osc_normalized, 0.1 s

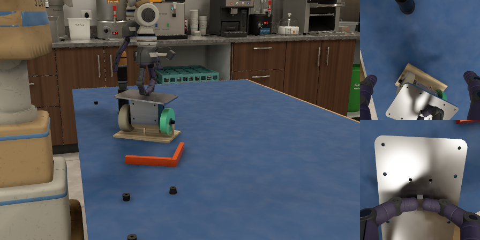R 388 -31 887, -3 -3 -100, -56 -82 4, 3, tips 0 -10 130, 0 9 130. L 386 107 956, 0 0 -100, 100 0 0, 126, tips 0 75 146, 0 -74 147. Base. Camera 167 -1175 1139, 26 93 -27, 96 -27 0

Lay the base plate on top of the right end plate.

[0.002, 0.000, -0.005, 0.005, -0.007, -0.007, 1.00, 0.000, 0.000, 0.000, 0.000, 0.000, 0.000, 0.000, 0.000, 0.000, 0.000, 0.000, 0.000, -1.00, 0.000, 0.000, 0.000, 0.000, 0.000, 0.000, 0.000, 0.000, 0.000]
